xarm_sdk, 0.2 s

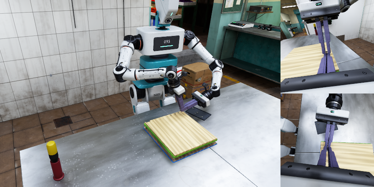R 484 -56 874, 0 37 -93, 100 -1 0, 9. L 484 -48 847, 0 -95 -31, -100 0 0, 2. Base. Camera 1407 -735 1555, -81 35 -47, 39 92 2
right.set_servo_cartesian([483.7, -56.1, 874.1, -180.0, -21.9, 89.7])
right.set_gripper_position(56)
left.set_servo_cartesian([484.0, -47.9, 847.4, -179.8, -72.0, -90.4])
left.set_gripper_position(12)
base.move(0.0, 0.0, 0.0)

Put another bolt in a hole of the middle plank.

right.set_servo_cartesian([483.7, -56.0, 874.4, -180.0, -21.9, 89.7])
right.set_gripper_position(37)
left.set_servo_cartesian([483.8, -47.7, 847.4, -179.7, -72.0, -90.5])
left.set_gripper_position(19)
